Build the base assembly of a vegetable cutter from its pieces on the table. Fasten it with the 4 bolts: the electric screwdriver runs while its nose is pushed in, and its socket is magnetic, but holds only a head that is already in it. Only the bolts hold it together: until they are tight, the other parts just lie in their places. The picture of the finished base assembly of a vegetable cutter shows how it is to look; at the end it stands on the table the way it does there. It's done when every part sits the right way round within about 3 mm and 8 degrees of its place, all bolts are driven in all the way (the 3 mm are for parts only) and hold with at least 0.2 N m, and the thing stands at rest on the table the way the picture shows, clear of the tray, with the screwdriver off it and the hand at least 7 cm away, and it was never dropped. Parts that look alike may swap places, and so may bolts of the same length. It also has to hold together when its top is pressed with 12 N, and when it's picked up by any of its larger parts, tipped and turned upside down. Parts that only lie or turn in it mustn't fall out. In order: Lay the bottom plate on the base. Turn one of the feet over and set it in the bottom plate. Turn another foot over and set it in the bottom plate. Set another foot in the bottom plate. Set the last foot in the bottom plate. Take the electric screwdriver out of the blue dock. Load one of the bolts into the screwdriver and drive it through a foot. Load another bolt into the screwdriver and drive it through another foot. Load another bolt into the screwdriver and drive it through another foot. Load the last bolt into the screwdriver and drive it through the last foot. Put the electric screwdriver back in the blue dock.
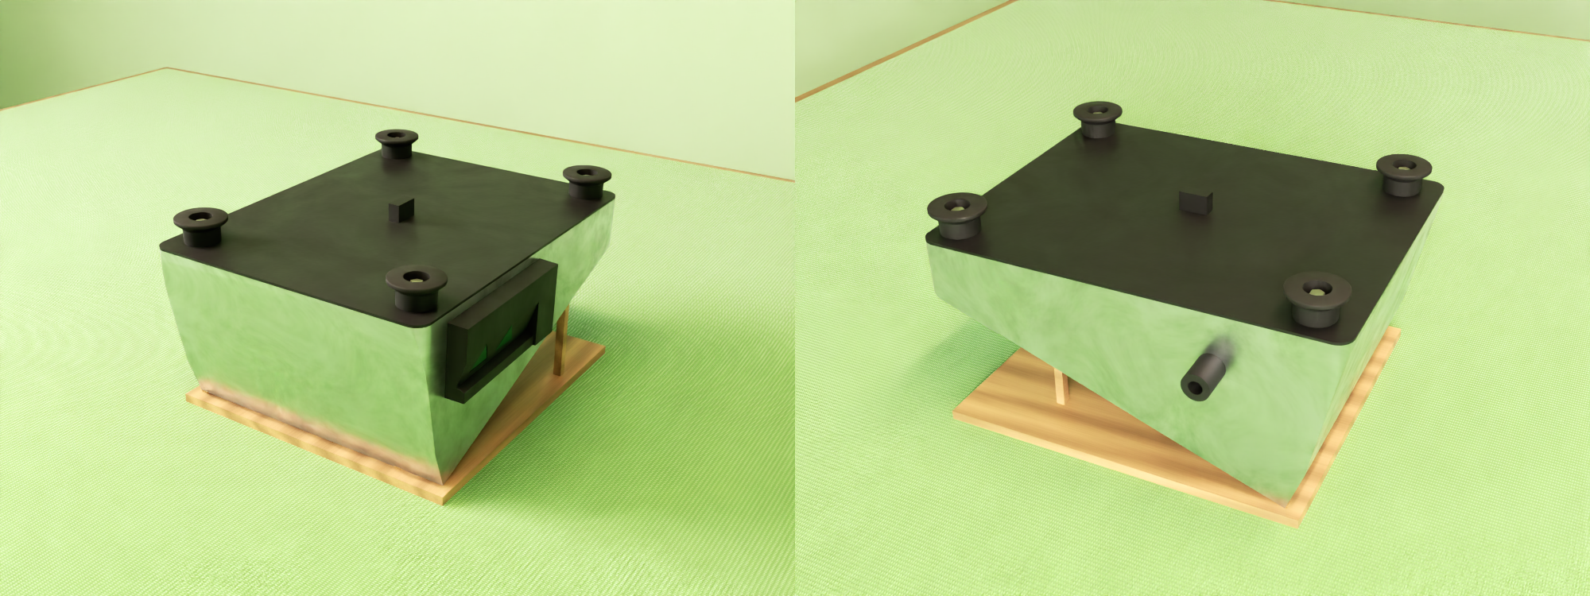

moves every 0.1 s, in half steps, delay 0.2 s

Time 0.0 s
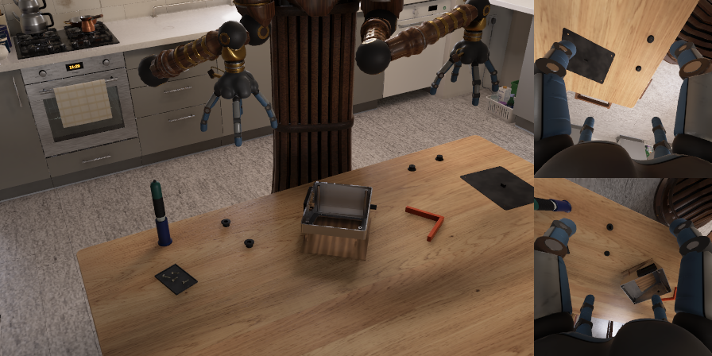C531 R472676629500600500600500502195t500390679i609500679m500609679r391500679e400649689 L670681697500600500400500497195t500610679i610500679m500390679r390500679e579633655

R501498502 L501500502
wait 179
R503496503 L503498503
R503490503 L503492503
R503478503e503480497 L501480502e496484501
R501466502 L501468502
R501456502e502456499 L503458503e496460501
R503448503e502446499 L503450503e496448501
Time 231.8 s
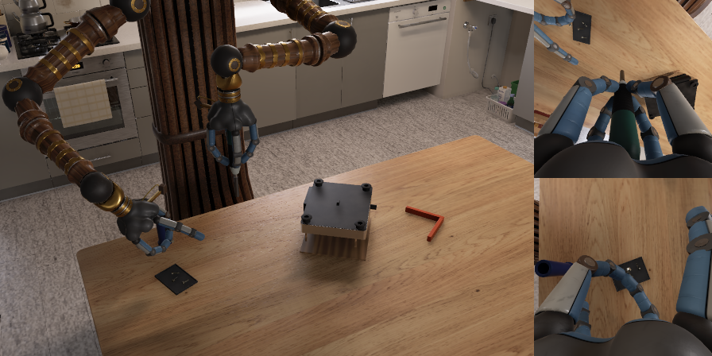C531 R420736560551584520471539412000t500492663i629500670m500508663r371500671e317639618 L471678579500600500478500597025t500522678i523499678m500477678r478499678e550616647

R491526504494520529500 Lt501479488r535500476
R491528504494520529500 Lt501479487
R490528506496520530500 Lt501479487
R492528506496520530500 Lt501479487
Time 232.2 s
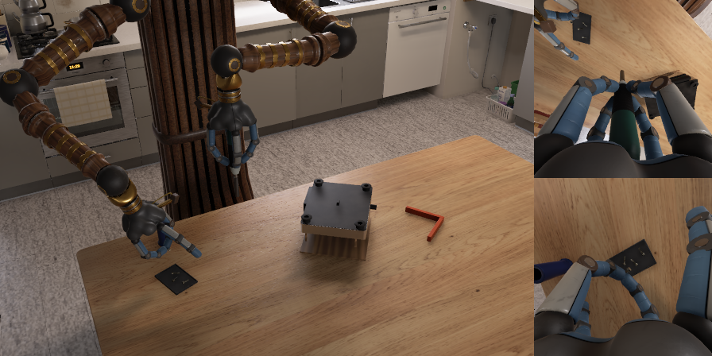C531 R417743560533594510451526417000t500492663i629500670m500508663r371500671e318631611 L471678579500600500477500597025t500522678i523499678m500477678r478499678e550616647

R492528506494520529500 Lt501479487
R493526504495518528500e544496466 Lt501479487
R495524503496514524500m499497497 Lt501479487
R498524501497510518500 Lt501479487
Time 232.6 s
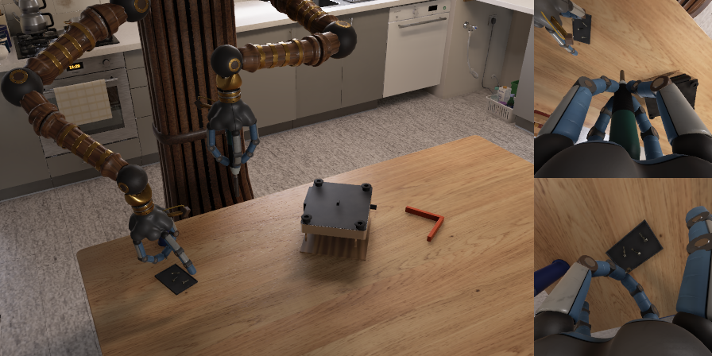C531 R414750561513599503434511426000t500492663i629500670m500508663r371500671e325628605 L471678579500600500478500597025t500522678i523499678m500477678r478499678e550616647

R497528505499508512500 Lt501479487
R497528503498504508500 Lt501479487
R499526502497502503500e522514494 Lt501479487
R500522500498502501500 Lt501479487
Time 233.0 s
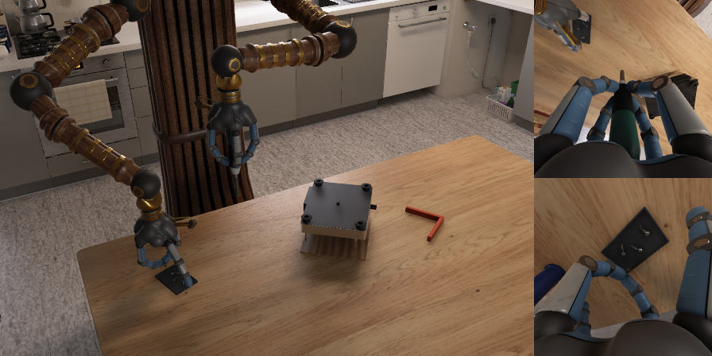C531 R413756560502600501428502430000t500493663i629500670m500508662r371500671e332630601 L471678579500600500477500597025t500522678i523499678m500477678r478499678e550616647

R499522502499500502500 Lt501479487
R501522502499500502500 Lt501479487
R501520502 Lt501479487
R499514502 Lt501479487
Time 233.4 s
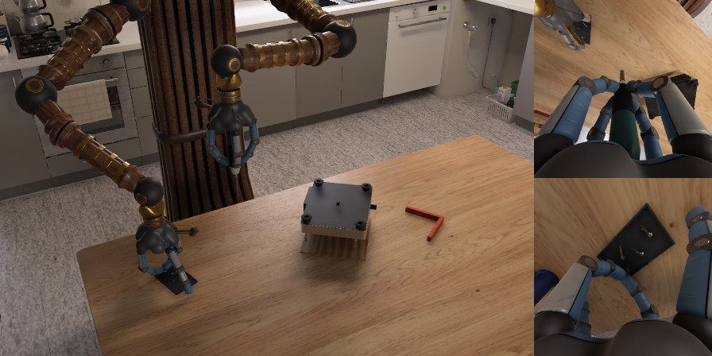C531 R412762560500600501427500431000t500493663i629500670m499509662r371500671e335632600 L471678579500600500478500597025t500522678i523499678m500477678r478499678e550616647

Lt501479487
Lt501479487
Rm500496498 Lt501479487m499537474
Lt501479487
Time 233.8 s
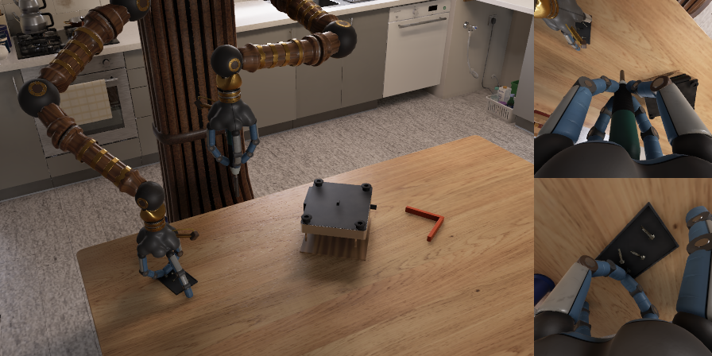C531 R412765560499600500427500431000t500493663i629500670m499508662r371500671e336635601 L471678579500600500477500597025t500522678i523499678m500477678r478499678e550616647

Lt501479487
Rm500497498 Lt501479487
Rt500501499m500499499 Lt501479487
Rt500499500m500501500 Lt501479487
Rt500498500m500502500 Lt501479487
Rt500497500m500503500 Lt501479487
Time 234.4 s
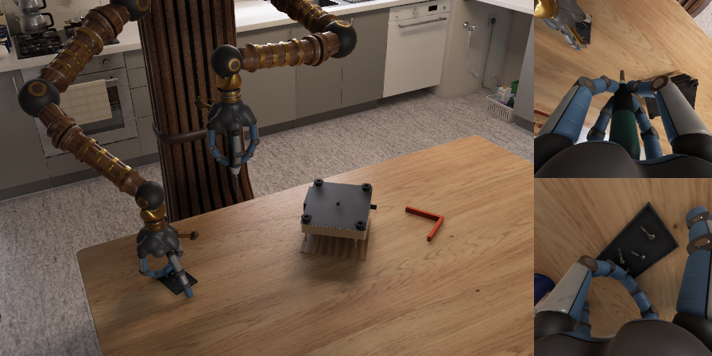C531 R412765560499600500427500431000t500492663i629500670m499508663r371500671e336635601 L471678579500600500478500597025t500522678i523499678m500477678r478499678e550616647

Rt500497500m500503500 Lt501479487
Rt500494500i503500498m500506500r497500498 Lt501479487
Rt500493500i510500493m500507500r490500493 Lt501479487
Rt500494500i512500492r487500491 Lt501479487
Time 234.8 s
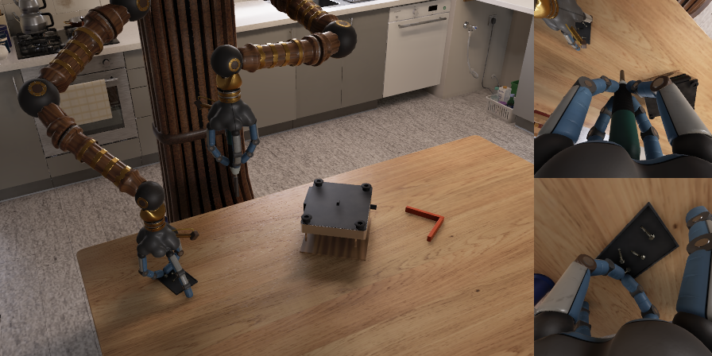C531 R412765560499600500427500431001t500490663i629500670m499510663r371500671e336635601 L471678579500600500478500597025t500522678i523499678m500477678r478499678e550616647

Ri511500492r488500491 Lt501479487
Ri508500494r492500493 Lt501479487
Ri505500495 Lt501479487
Ri504500497m501500500r495500496 Lt501479487
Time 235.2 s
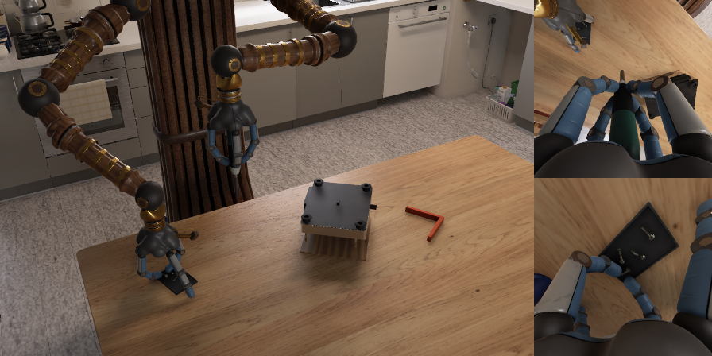C531 R412765560499600500427500431015t500483663i640500663m499517663r359500662e336635601 L471678579500600500478500597025t500522678i523499678m500477678r478499678e550616647

R501482504r497500497 Lt501479487
R498466506 Lt501479487
R496454507r495500496e489474493 Lt501479487
R497452510r495500496 Lt501479487
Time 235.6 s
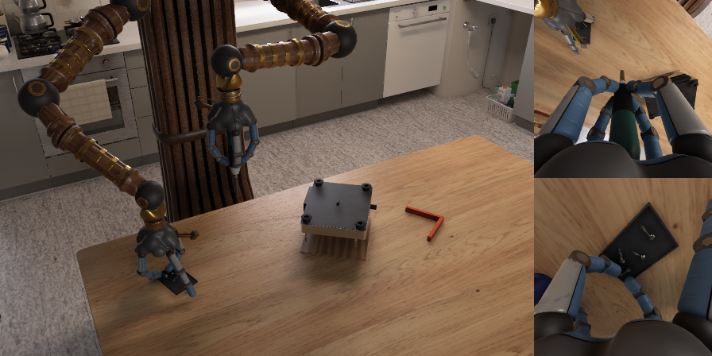C531 R412764560499600500427500431015t500482663i646500657m500517663r358500661e336634601 L471678579500600500478500597025t500522678i523499678m500477678r478499678e550616647

R496458507 Lt501479487
R497468505i501500499r496500497 Lt501479487
Lt501479487
R503494503 Lt501479487
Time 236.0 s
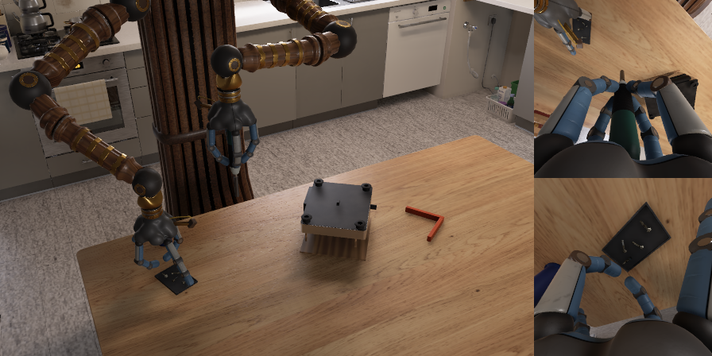C531 R411755561499600500427499431015t500482663i645500658m500517663r356500659e332628600 L471678579500600500478500597025t500522678i523499678m500477678r478499678e550616647

Lt501479488
Ri502500498 Lt501479488
Lt501479487
Lt501479487
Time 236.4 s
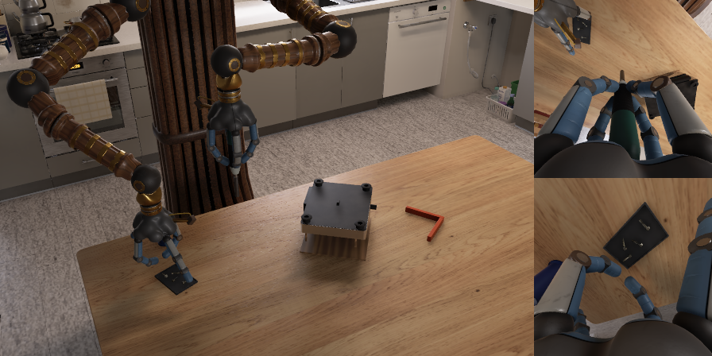C531 R411753561499600500427500431015t500482663i645500659m500517663r355500658e331627600 L471678579500600500478500597025t500522678i523499678m500477678r478499678e550616647

Lt501479487
Lt501479487
Lt501479487
Lt501479487
Lt501479488
Lt501479488
Lt501479487
Lt501479487
Lt501479487
Lt501479487
Lt501479487
Lt501479487
Lt501479488
Lt501479488
Lt501479487
Lt501479487
Lt501479487
Lt501479487
Lt501479487
Lt501479487
Lt501479488
Lt501479488
Lt501479487
Lt501479487
Lt501479487
Lt501479487
Lt501479487
Lt501479488
Lt501479488
Rt500501500i502500498m500499500 Lt501479487
R502510501498500501500t500502499m500498499 Lt501479487
R505526497494500507500t500504497i499500500m500494496r502500502e528514489 Lt501479487
R505534497494500509500t500507495i496500504m500489493r506500505 Lt501479487
R505536497494500509500i493500506r510500508 Lt501479487
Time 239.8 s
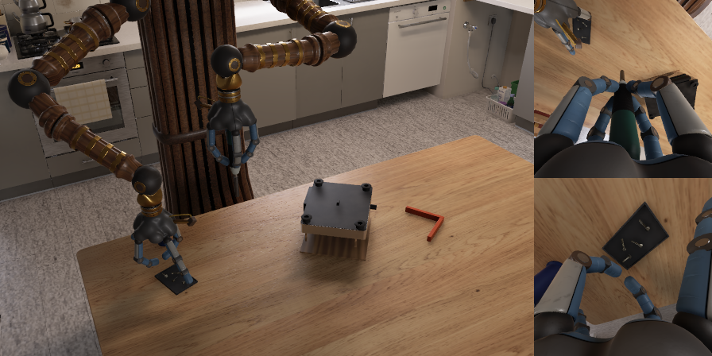C531 R411755561498600499427498431013t500484662i643500660m500516662r355500658e332628600 L471678579500600500478500597025t500522678i523499678m500477678r478499678e550616647

R502534501495500505500t500498503i497500502m500504504r505500504
R499528502495500503500i507500494r494500494e518518496 Lt501479488
R499522504i508500493 Lt501479488
R501518502i508500493m500503502 Lt501479487
